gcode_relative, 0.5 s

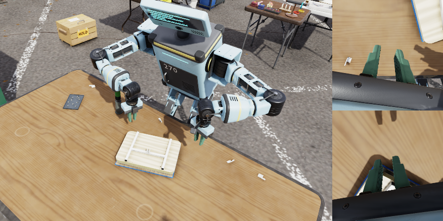R 424 -85 85, 0 0 -100, -93 37 0, 19. L 400 329 163, -1 0 -100, -26 -97 0, 26. Base. Camera 1239 639 1094, -65 -40 -65, -57 82 7

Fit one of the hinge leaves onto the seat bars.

T1 G91 G1 X-4.0 Y4.2 Z-3.1 A-0.1 B-0.2 C0.8 S18.6
T2 G91 G1 X-0.5 Y0.2 Z0.2 A-0.1 B-0.1 C-0.1 S25.6
